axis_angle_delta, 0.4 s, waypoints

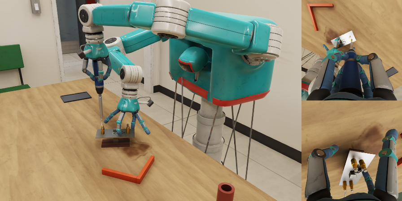R 406 7 810, 17 14 -98, 75 62 22, 85, tips 0 -49 123, 92 0 112, 0 50 123, -96 0 108. L 494 -23 1020, -2 -1 -100, 100 -1 -2, 22, tips 0 15 120, 18 0 121, 0 -20 122, -17 0 122. Base. Camera 712 886 1315, -39 -84 -38, -91 42 1

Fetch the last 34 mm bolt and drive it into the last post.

right gripper: 8.6; thumb: 0.0 0.0 0.0; index: 0.4 0.0 -0.4; middle: 0.0 0.0 0.0; ring: 0.0 0.0 0.0
left position: -0.1 0.1 0.3; gripper: 0.7; thumb: 0.0 -2.5 -1.8; index: -3.8 0.6 -3.3; middle: -0.1 3.5 -2.6; ring: 3.9 0.6 -3.6
base: 0.0 0.0 0.0
